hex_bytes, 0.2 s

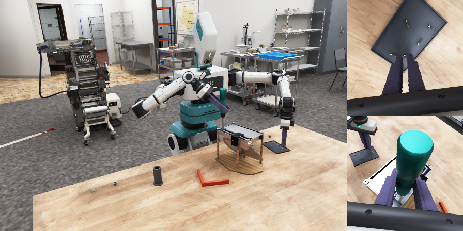R 252 461 1333, 73 63 -25, -32 -1 -95, 30. L 613 733 1441, 1 100 0, 42 -1 91, 10. Base. Camera 768, -2 34 94, 100 5 0

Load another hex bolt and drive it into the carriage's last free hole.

7F2800807800800800FFF821800872800800800EBD800800800
